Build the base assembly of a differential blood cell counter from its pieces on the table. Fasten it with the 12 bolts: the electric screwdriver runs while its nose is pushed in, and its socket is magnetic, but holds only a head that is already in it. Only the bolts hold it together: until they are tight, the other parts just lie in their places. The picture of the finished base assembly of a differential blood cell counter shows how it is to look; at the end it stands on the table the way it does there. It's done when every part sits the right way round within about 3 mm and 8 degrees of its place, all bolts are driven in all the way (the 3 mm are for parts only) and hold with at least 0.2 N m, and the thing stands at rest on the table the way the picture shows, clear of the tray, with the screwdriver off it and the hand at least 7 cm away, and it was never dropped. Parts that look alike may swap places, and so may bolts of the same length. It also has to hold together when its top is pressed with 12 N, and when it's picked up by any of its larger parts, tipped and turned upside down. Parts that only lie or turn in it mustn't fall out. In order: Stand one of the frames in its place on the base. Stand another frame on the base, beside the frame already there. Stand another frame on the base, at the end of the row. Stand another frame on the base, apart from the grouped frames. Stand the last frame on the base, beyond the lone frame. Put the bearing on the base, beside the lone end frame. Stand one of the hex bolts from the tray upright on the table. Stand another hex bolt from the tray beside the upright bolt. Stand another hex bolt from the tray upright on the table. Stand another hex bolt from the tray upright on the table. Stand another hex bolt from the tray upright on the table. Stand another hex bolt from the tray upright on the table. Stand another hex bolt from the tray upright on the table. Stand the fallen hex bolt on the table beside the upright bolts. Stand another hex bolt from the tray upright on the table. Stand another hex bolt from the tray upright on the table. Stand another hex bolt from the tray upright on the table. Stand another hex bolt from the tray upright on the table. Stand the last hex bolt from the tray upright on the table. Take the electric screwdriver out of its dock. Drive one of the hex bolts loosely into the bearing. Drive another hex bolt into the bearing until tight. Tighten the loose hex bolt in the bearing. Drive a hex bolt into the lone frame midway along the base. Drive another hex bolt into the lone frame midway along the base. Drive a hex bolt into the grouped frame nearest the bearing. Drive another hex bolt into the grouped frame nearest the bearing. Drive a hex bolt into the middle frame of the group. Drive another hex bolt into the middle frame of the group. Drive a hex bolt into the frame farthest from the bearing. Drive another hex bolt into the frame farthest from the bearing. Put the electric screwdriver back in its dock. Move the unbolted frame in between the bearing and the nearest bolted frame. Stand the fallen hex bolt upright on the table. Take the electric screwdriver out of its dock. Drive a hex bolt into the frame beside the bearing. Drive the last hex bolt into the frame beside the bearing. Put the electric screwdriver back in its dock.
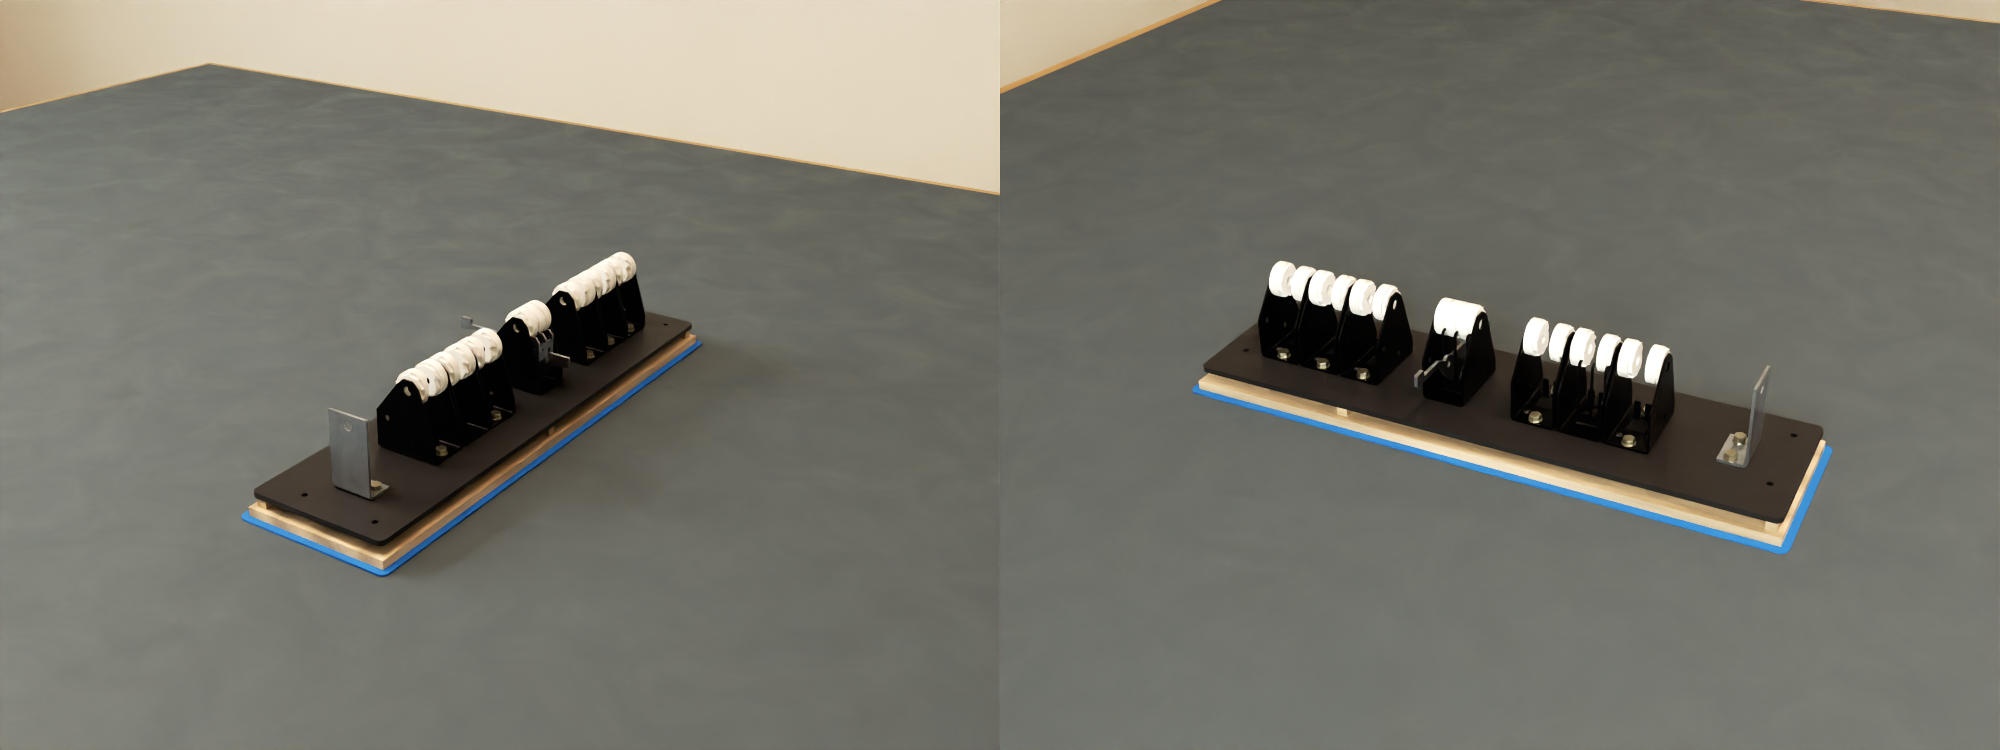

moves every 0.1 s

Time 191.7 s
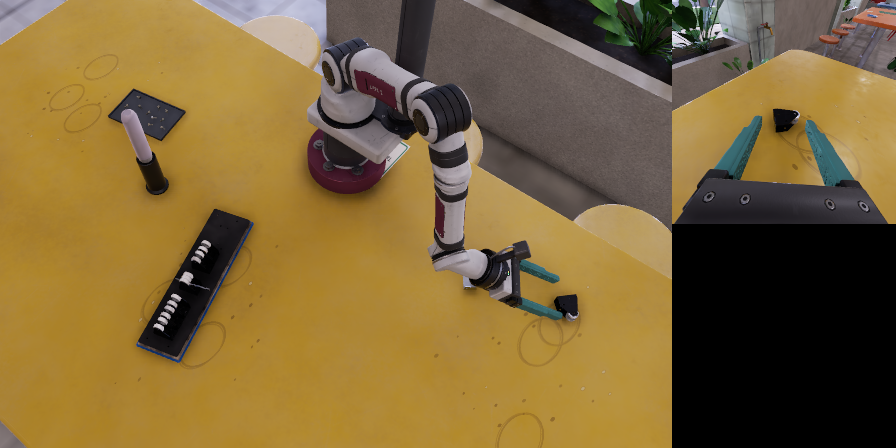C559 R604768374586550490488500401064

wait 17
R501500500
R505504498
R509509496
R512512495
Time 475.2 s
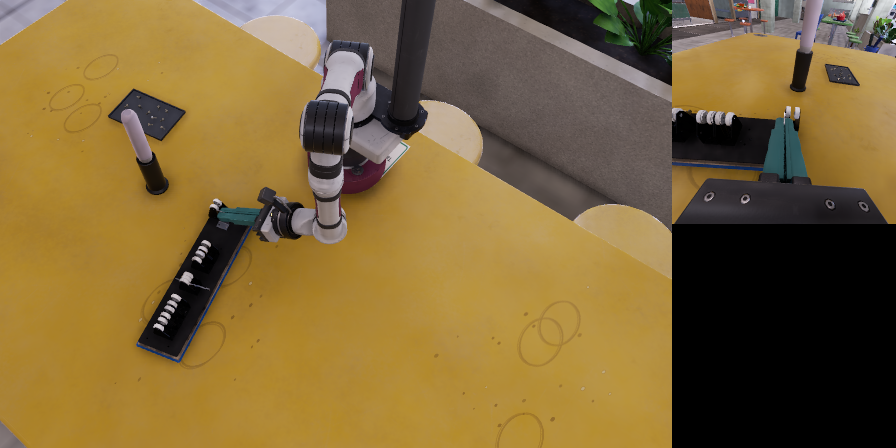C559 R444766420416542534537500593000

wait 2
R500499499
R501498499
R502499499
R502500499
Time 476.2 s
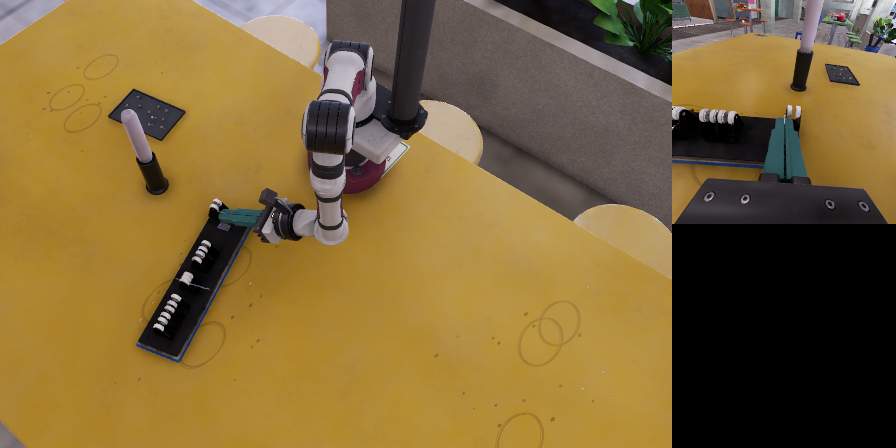C559 R445766419416542534537500593000

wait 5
R500500500500500500532
hold
hold
hold
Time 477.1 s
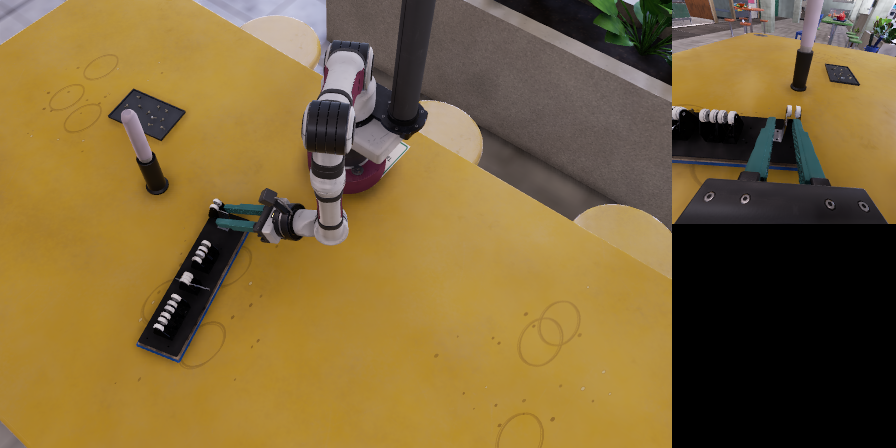C559 R445766419416542534537500593031

hold
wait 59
R503496499
R506488497
R508482493499501500500
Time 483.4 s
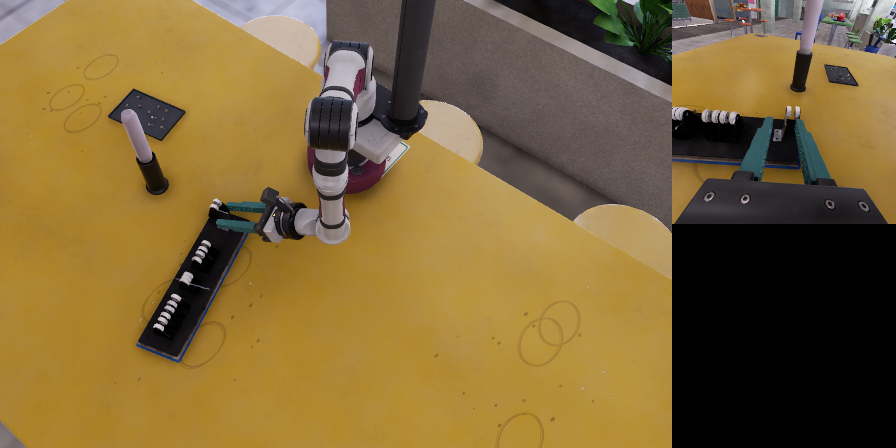C559 R446764418416542534537500593032

R508479489498504500500
R501480483495511499500
R491483477492518497500
R481487476489522494500
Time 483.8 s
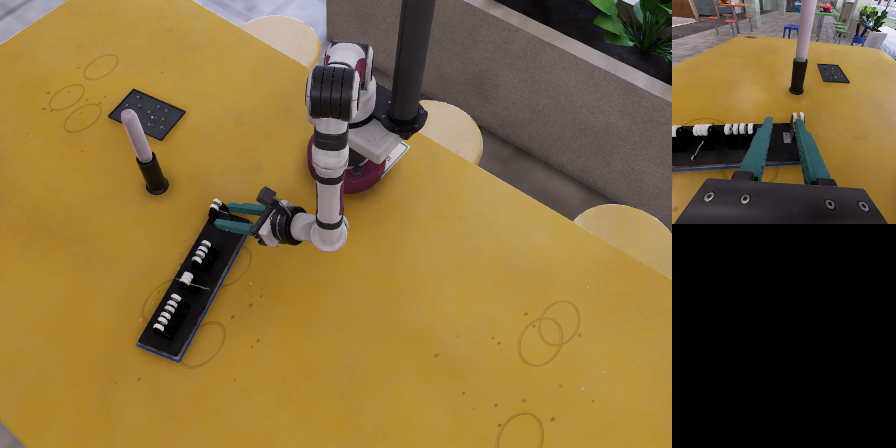C559 R446756412422546542550505586032

R474490479488524492479
R468493484486523490500
R464494488484522490500
R460493493483521491500
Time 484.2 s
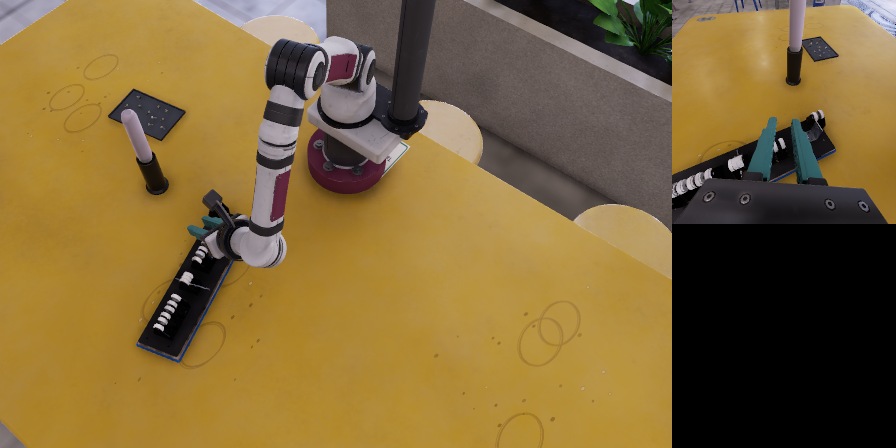C559 R434753405447565554577510563014

R457493497483520491500
R454494501482517493500
R450495505482516495500
R449494511483514497500
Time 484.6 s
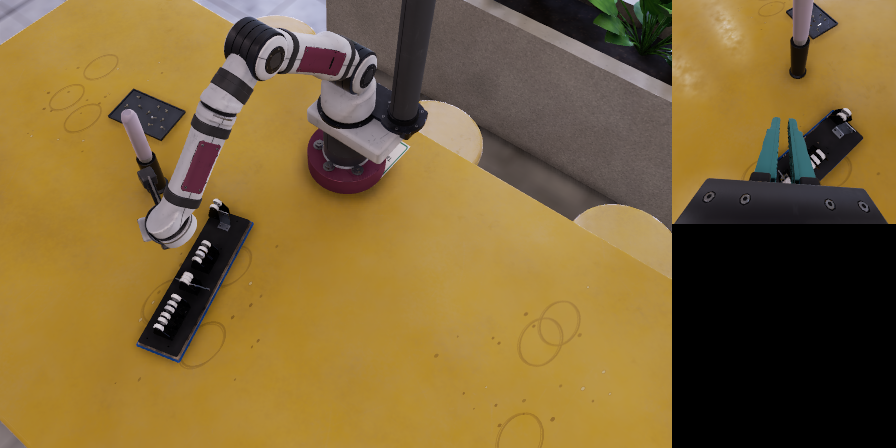C559 R416750405470583547592513537011

R451493517484513498500
R454493522485512500500
R458494525487512501500
R460495528488511502500
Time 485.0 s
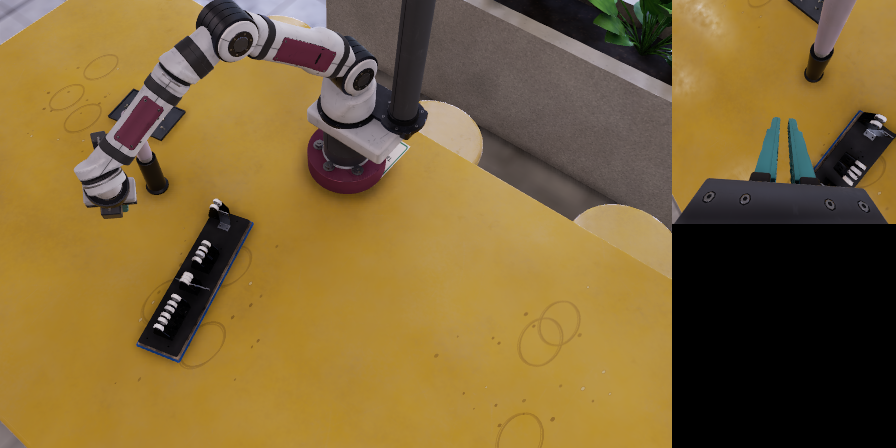C559 R398747413479592532597516517011

R461497532488511502500
R463497536489510503500
R466497539490510503500
R469498542492510503500
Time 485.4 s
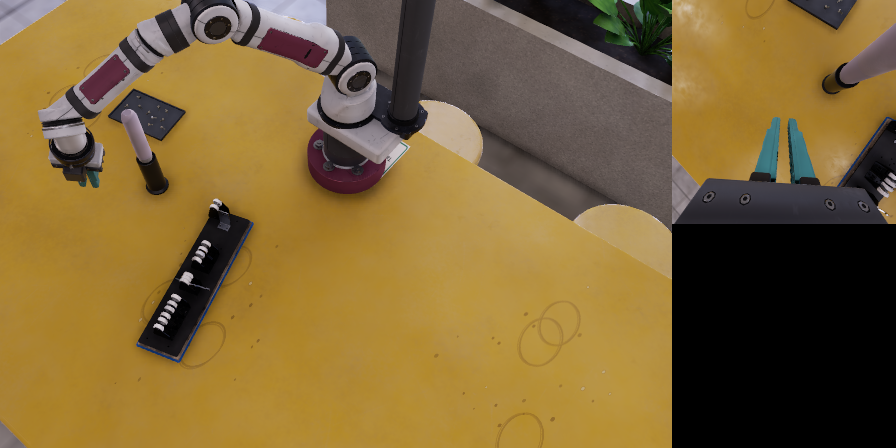C559 R383746426481596520598520500011

R470501546492510503500
R475503549493510503500
R480504551494511503500
R486507551494511502500
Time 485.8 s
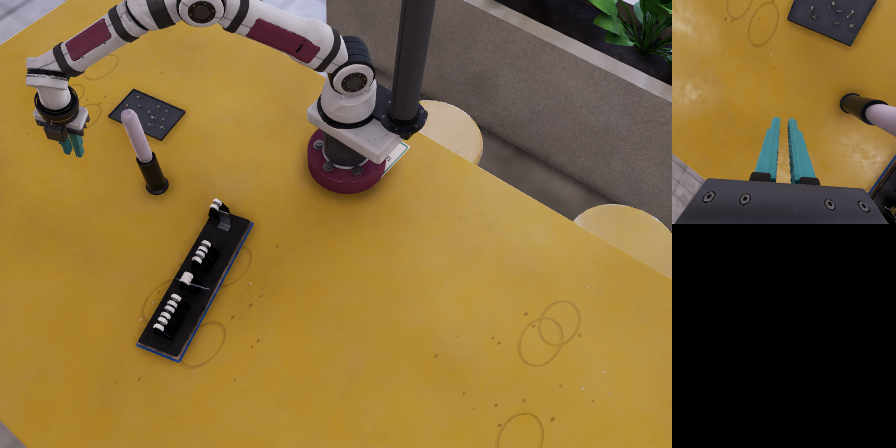C559 R372746445480597512596522483011

R491512550494510500500
R497516550495510499500
R503519550496510498500
R512522547496510496500
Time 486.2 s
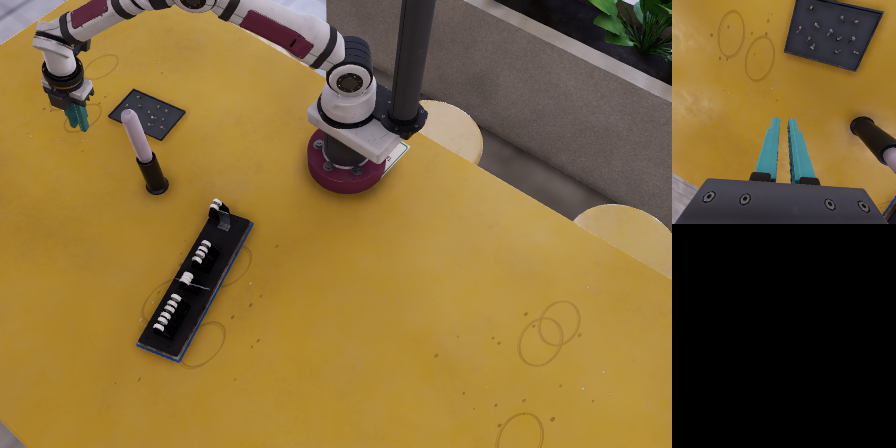C559 R370752466483598506593518468011

R520525542496509494500
R528528534496509492500
R533530525496507490500
R531524516497505491500
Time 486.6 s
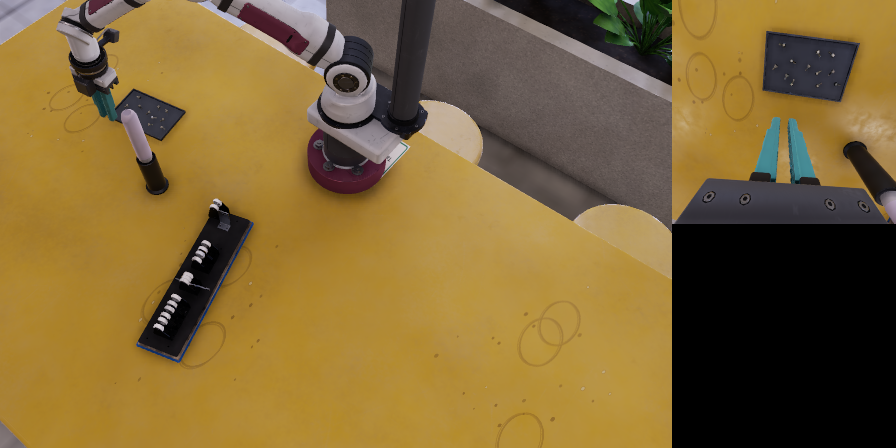C559 R380763480493600501590506456011

R523516509498503493500
R513508504499502496500
hold
hold
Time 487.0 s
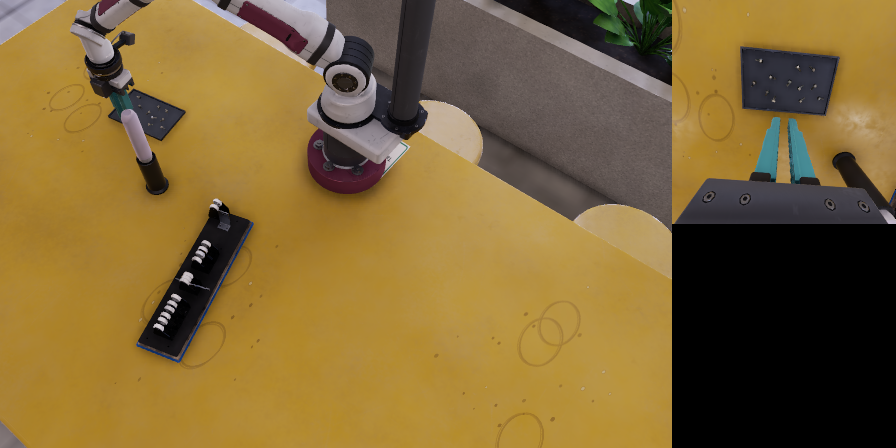C559 R387768482500600499588500453011

hold
hold
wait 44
R499500502500502500500
R495502508500509500500
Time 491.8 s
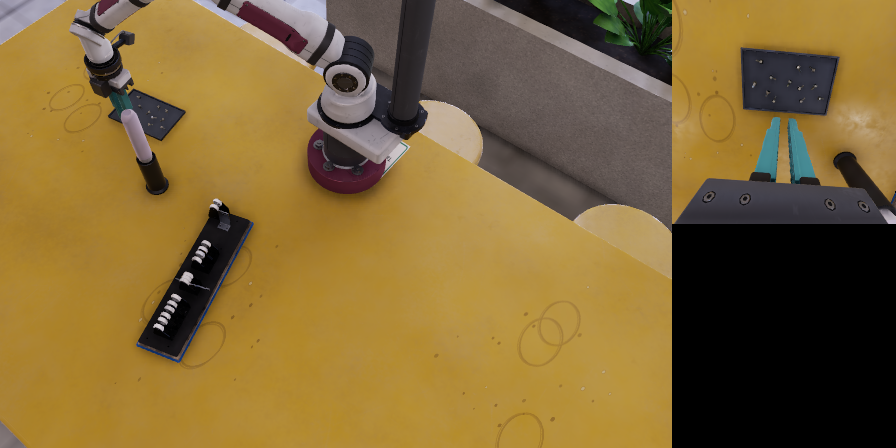C559 R386767483500600499587500451011

R490503516499518501500
R487505522499525502500
R485506525499528502500
R487507525498529502500
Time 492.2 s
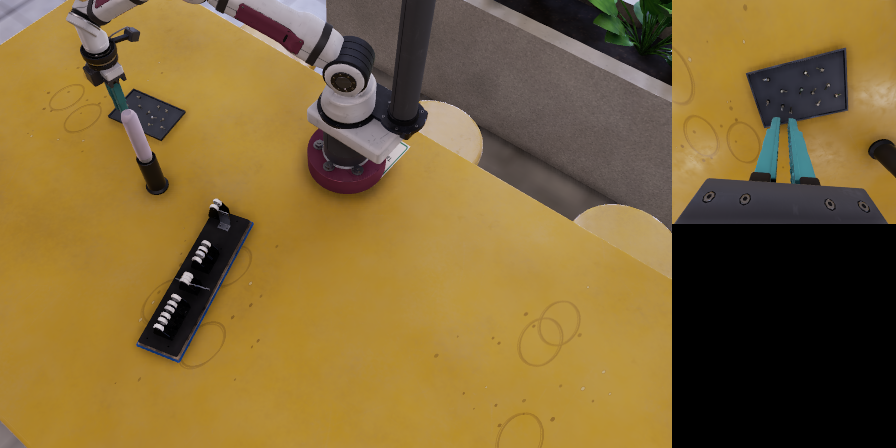C559 R381770492498600498565500424011

R488506523498527502500
R492505517499520502500
R495503511500512501500
R497501505500505501500
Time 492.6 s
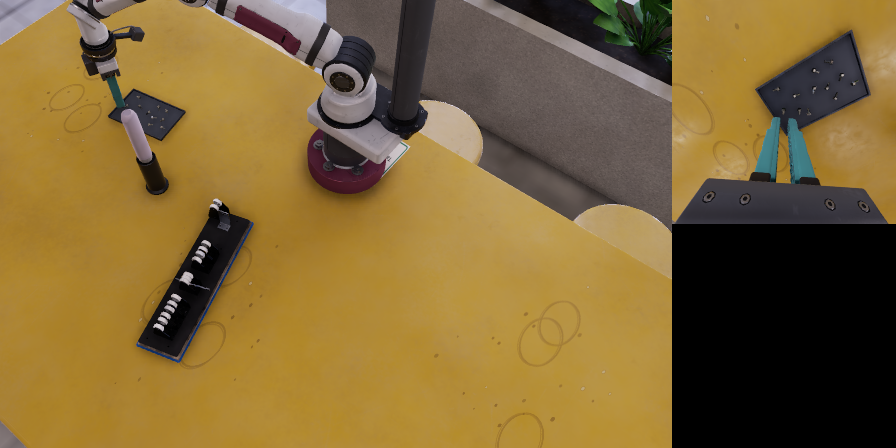C559 R378771498496600497544499410011

hold
hold
hold
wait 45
R502501501
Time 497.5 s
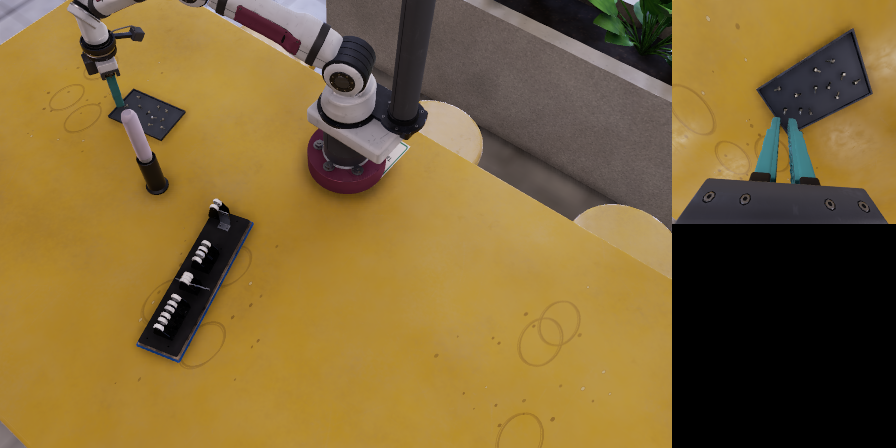C559 R378771498495600497544500410011

R506503502500499500500
R508506504500498500500
R509508505500497500500
R507509504
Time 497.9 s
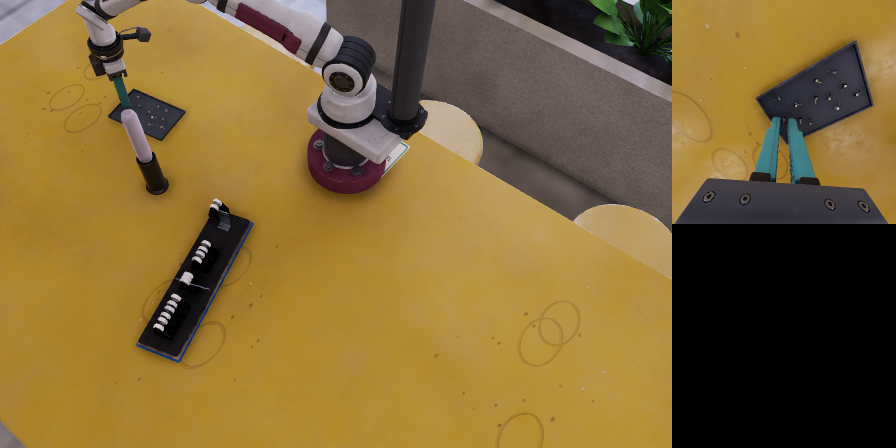C559 R381774500495600497546499411011

R504508502500498500500
R501506500
R501504500
R500502499
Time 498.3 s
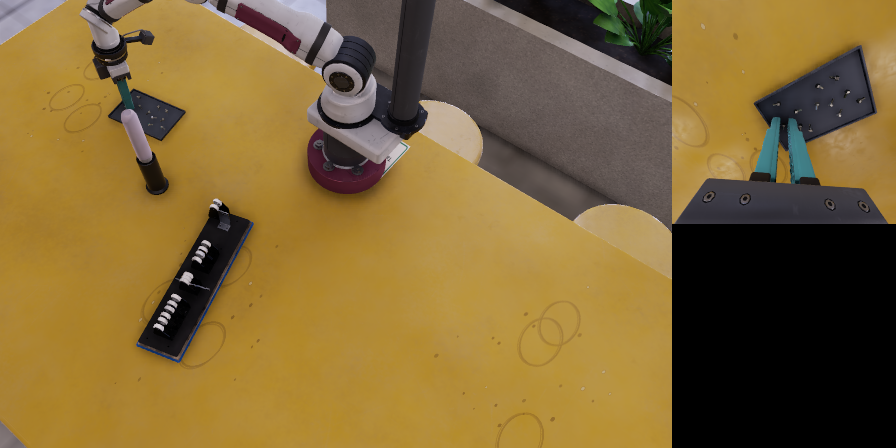C559 R382776500495600497548499412011

R500501500
hold
R500500500500500500489
hold
hold
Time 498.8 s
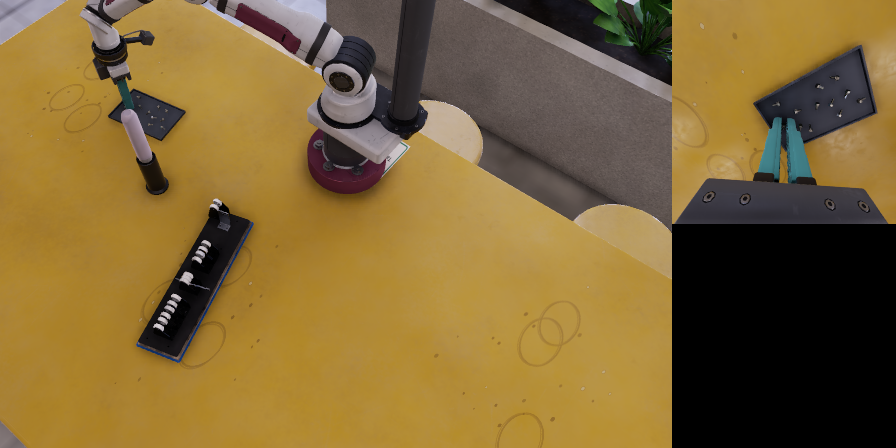C559 R382776500495600497548499412006

hold
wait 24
R501498500
R502492498500501499500
R507487492498503498500
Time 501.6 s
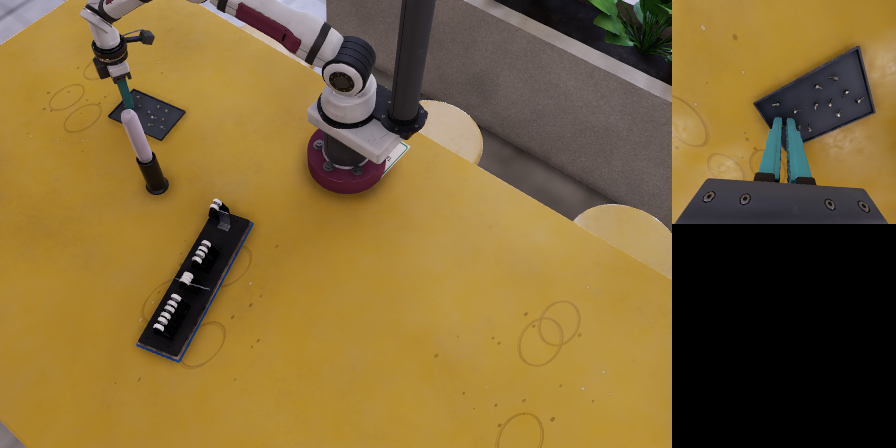C559 R382775500495600497547499412006

R517486481494506497500
R527487471490509495500
R534488465488512492500
R538489463486514491500
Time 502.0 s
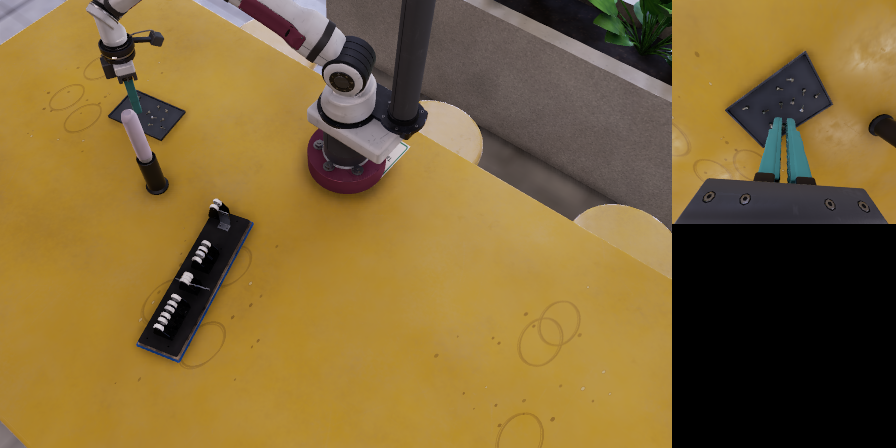C559 R391770490500599486536487408006

R539490461486515490500
R538489460486515489500
R535488458485516488500
R534487458485517488500
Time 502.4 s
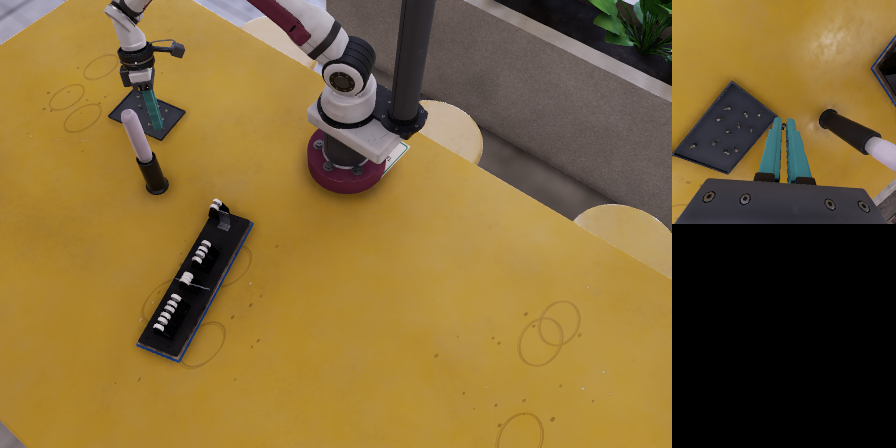C559 R406765473508594468513467407006

R536486457485517487500
R536486456485518487500
R533486457484519486500
R528486459484519485500
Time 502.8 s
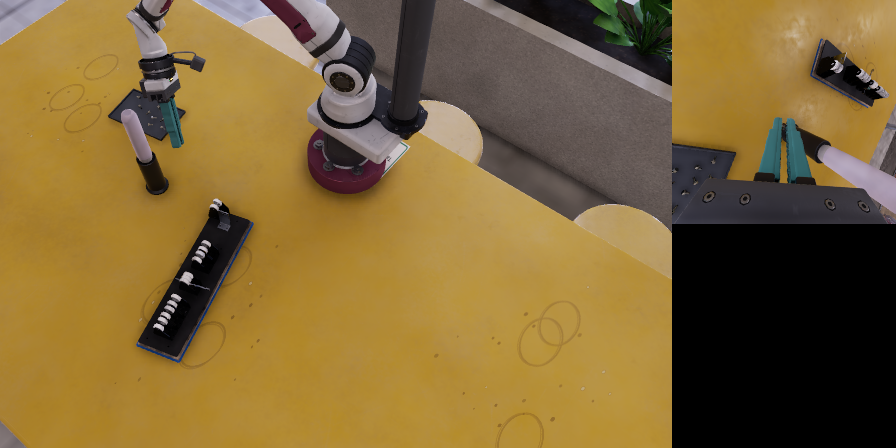C559 R420760456512584447482450416006

R525485461485520484500
R522486463485520483500
R518488465485520483500
R513490467486520483500
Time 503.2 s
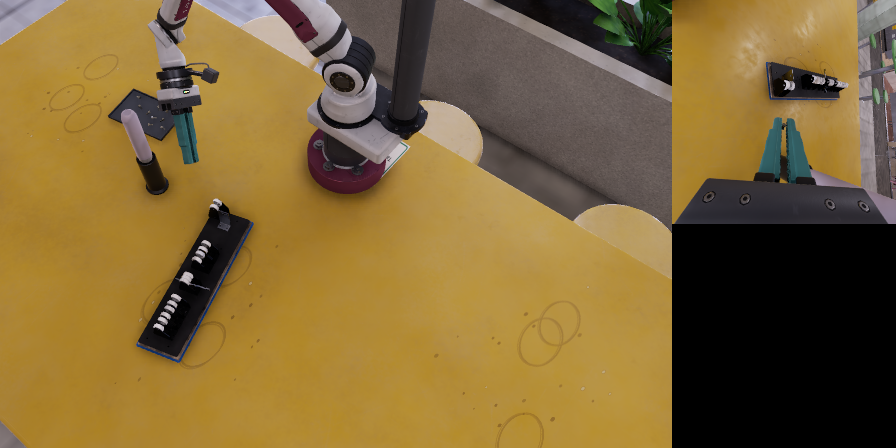C559 R429754441512569429449443436006

R508494470487520483500
R504497473487520483500
R500500477487521483500
R496503480488521482500
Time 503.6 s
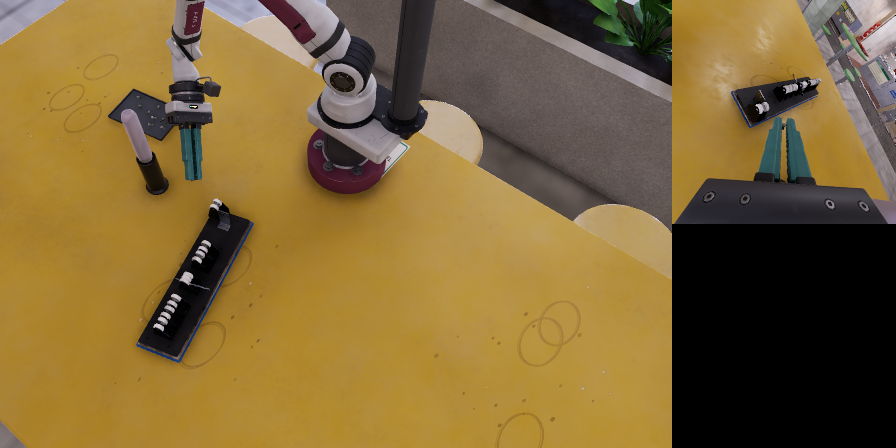C559 R431753430504553415421450464006

R492507483488521482500
R489510486489521482500
R486514490490521483500
R483518493490521482500
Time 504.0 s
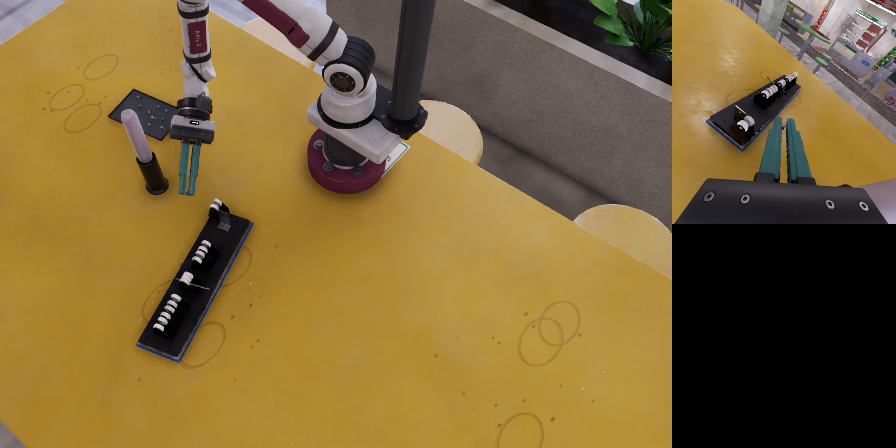C559 R427756424491540409405469496006

R480522496490521482500
R478525498491520483500
R479528500493518485500
R483527501495514489500
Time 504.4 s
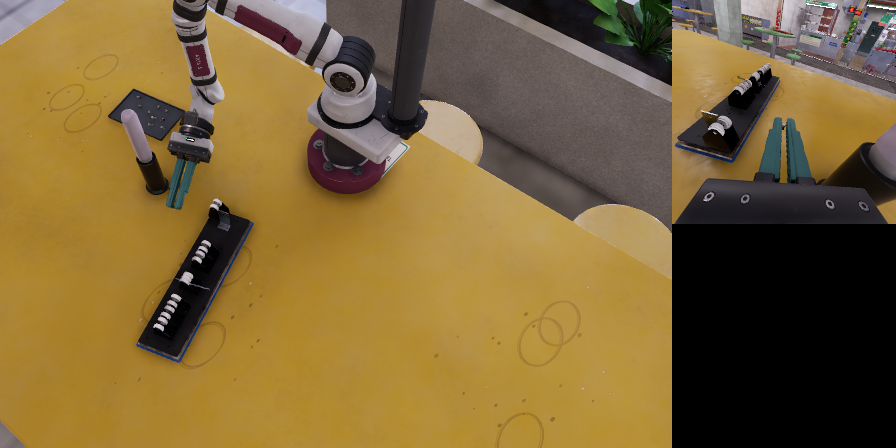C559 R419766423475532408403494524006

R490524501498509493500
R496518501
R498510501500502499500
R499504501
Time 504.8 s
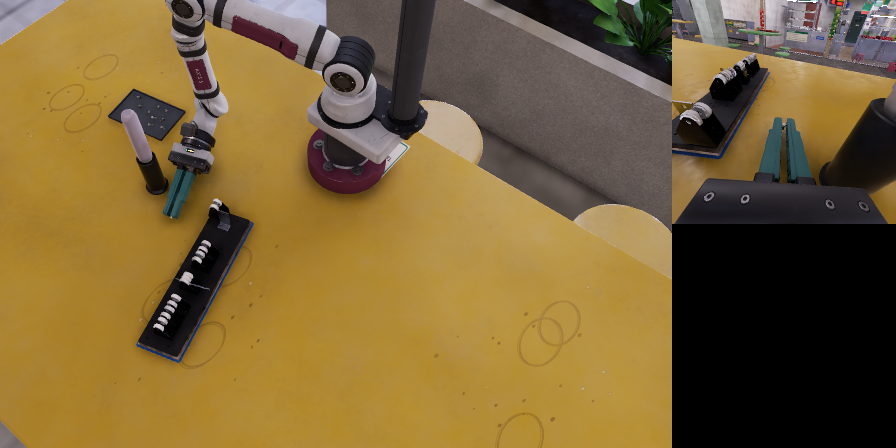C559 R416773423470531410405500532006

hold
hold
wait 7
R500501500
R499501501
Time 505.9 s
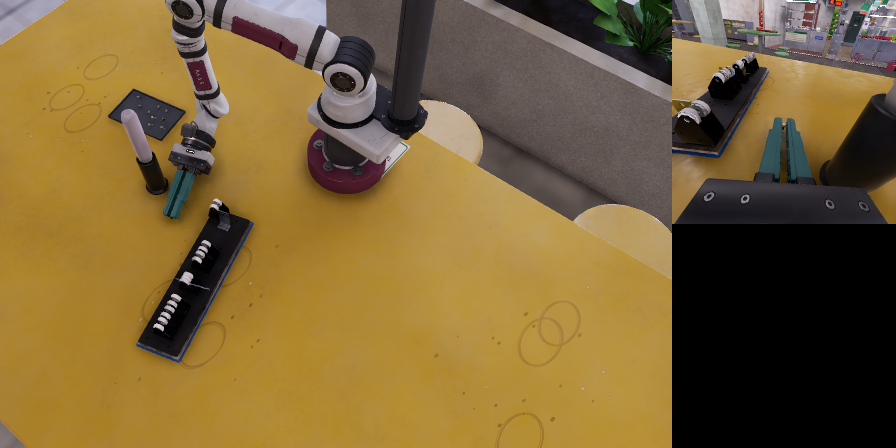C559 R416774423470531410405500532006

hold
hold
R500501500
hold
R500501500
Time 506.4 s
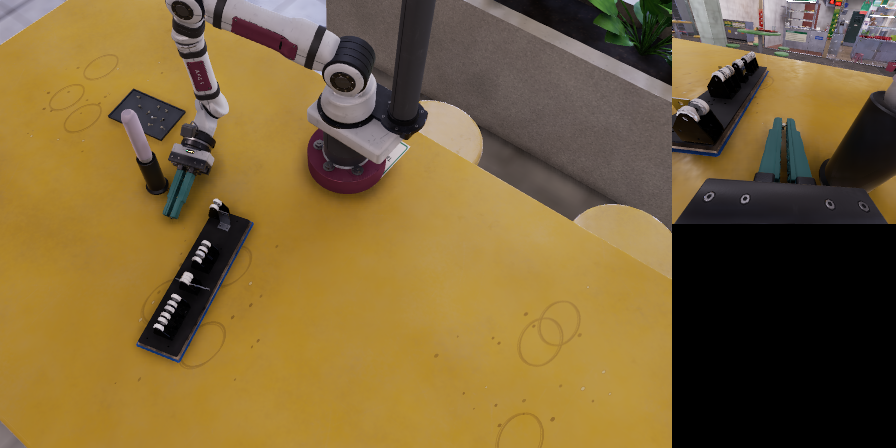C559 R416774423470531410405500532006

hold
hold
R500501500
hold
R500501500
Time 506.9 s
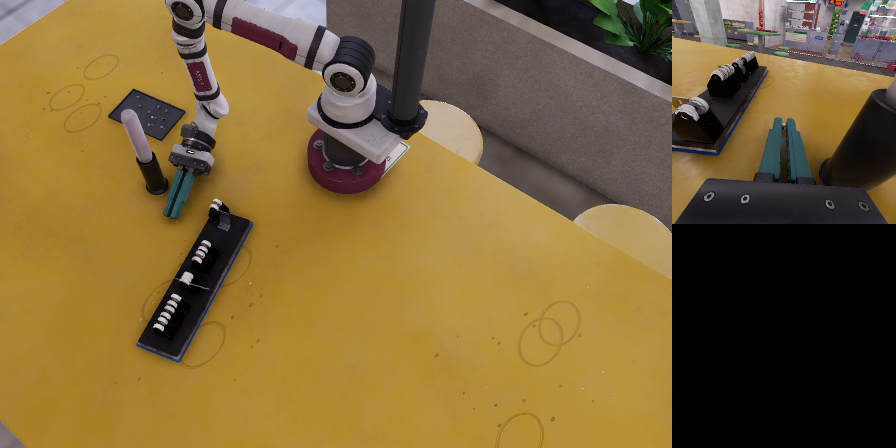C559 R416775423470531410405500532006

hold
R500501500
R500502500
hold
R500500500
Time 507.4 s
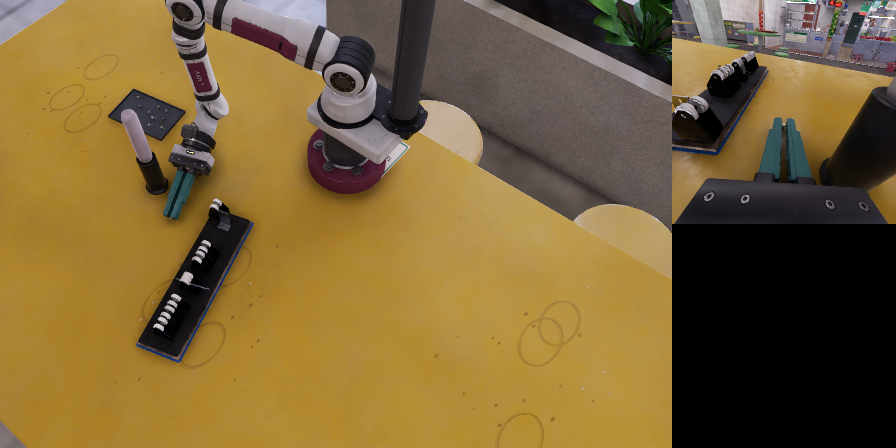C559 R416775423470531410405500532006

hold
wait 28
R500500500500500500514
R500500500500500500507
hold
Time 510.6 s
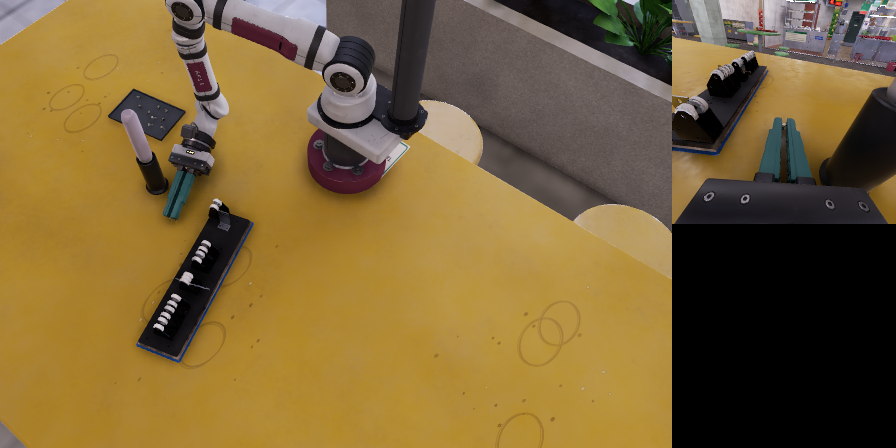C559 R416775423470531410405500532007

hold
R500499501
R501498502
R502495504
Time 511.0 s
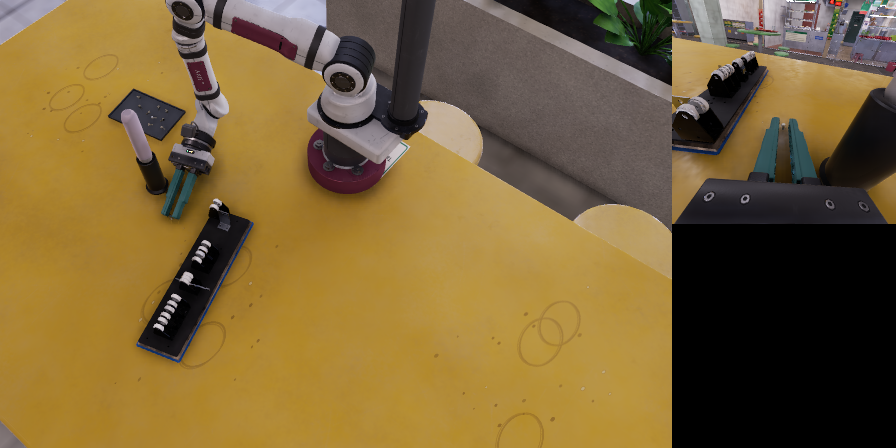C559 R416775424470531410405500532013

R502491507
R503488508501499501500
R504485508501497502500
R506482507503493505500
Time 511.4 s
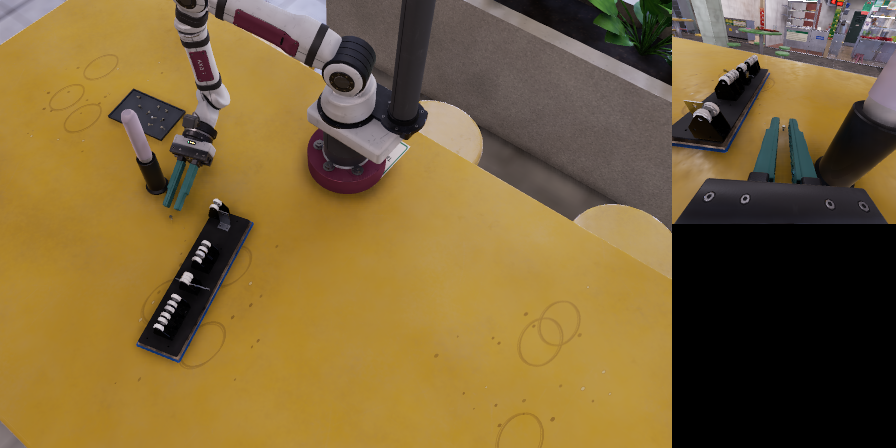C559 R417770427471532410405499531013

R510481505506487509500
R513482504509481512500
R514485506511478515500
R514489508512477516503
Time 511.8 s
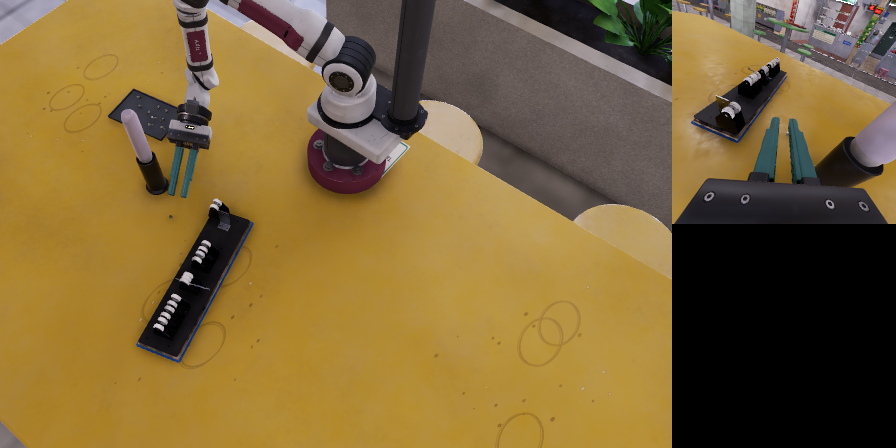C559 R422763429486539409402481507013

R513492510512477516500
R510495512512476516500
R508497515512476516495
R506499518512477516500
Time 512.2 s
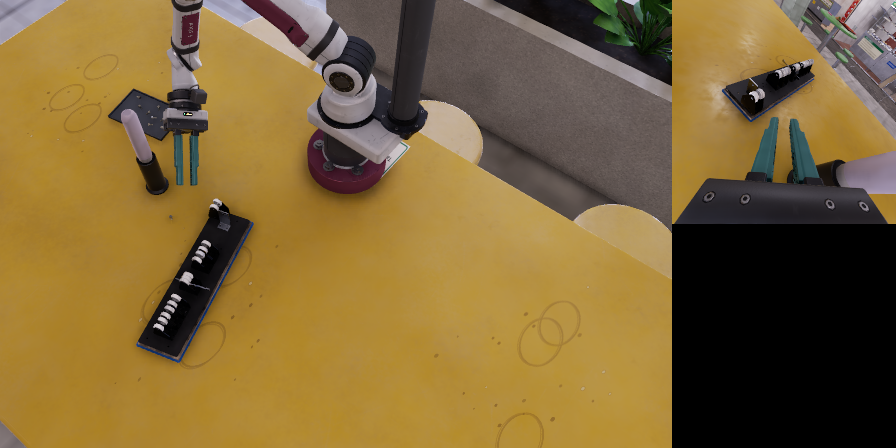C559 R427760434504553416412461472016

R503501521512477517500
R501503524512477516500
R497505527513477516500
R494506530513477516500
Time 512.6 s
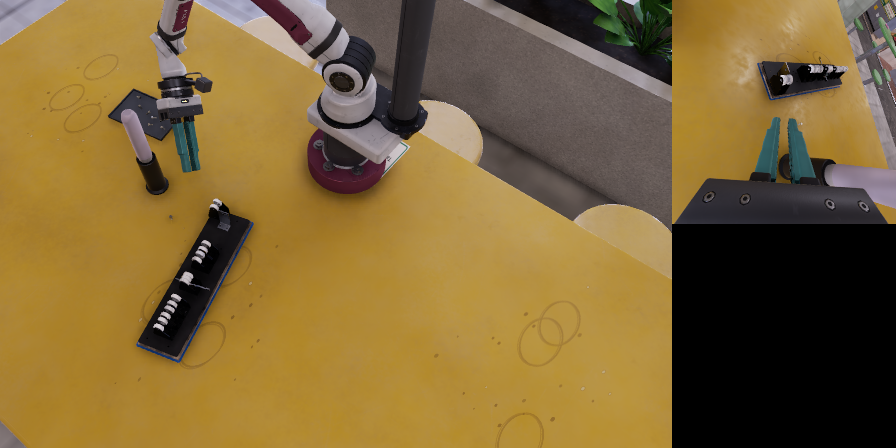C559 R427761444514569429437451440011

R492506531513477516500
R490507532513477516500
R486509532514477515500
R482510533514477515500
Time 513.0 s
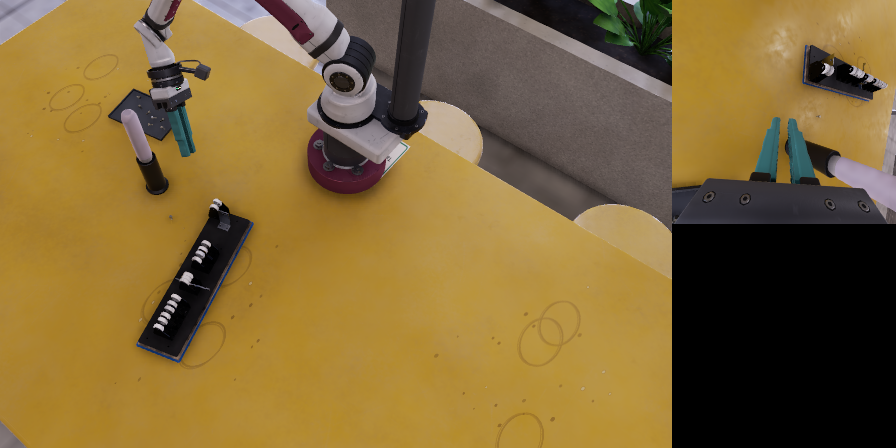C559 R423764457517584448472453416011

R480510534514477515500
R478508535515477515500
R476506536515477515500
R473504535515477515500
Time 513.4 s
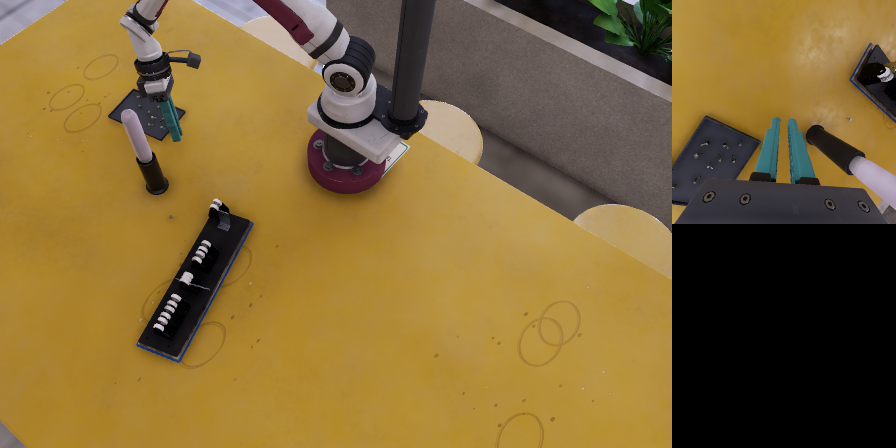C559 R415767471512595470510469406011

R470504534515477514500
R470504532515478513500
R473505530514480512500
R479506523511485510500
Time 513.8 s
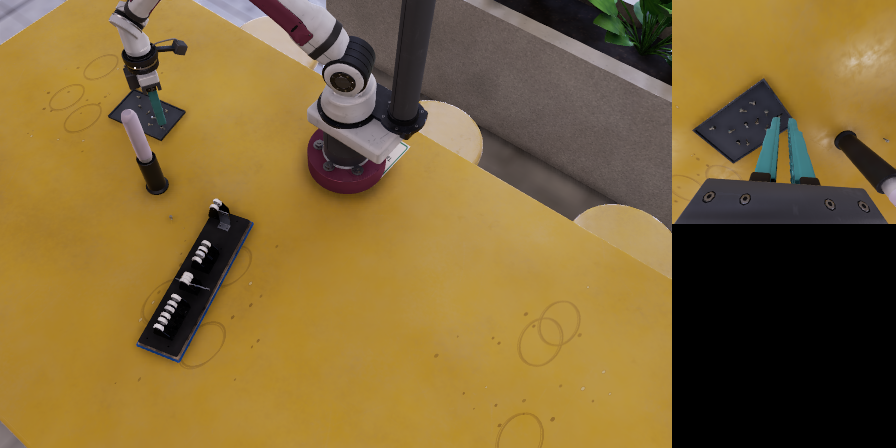C559 R403769484500600490542491410011

R487506513507491506500
R494506505504496503500
hold
hold
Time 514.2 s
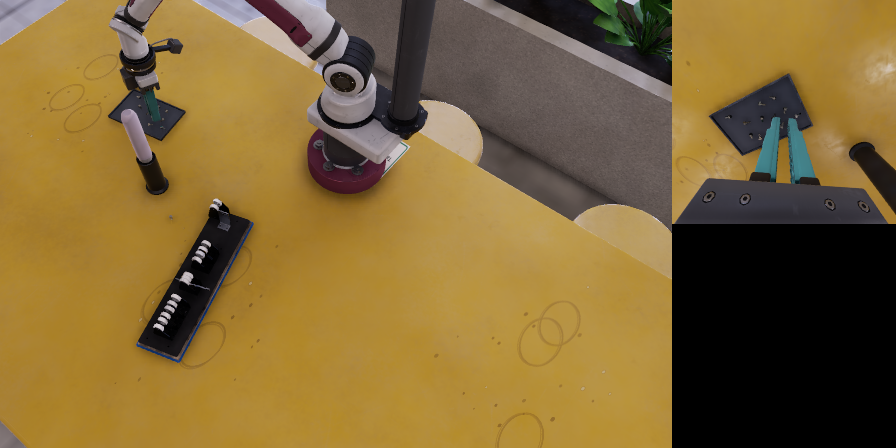C559 R400771487495600496550499413011

hold
hold
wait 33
R502502501
R505505503500501500500
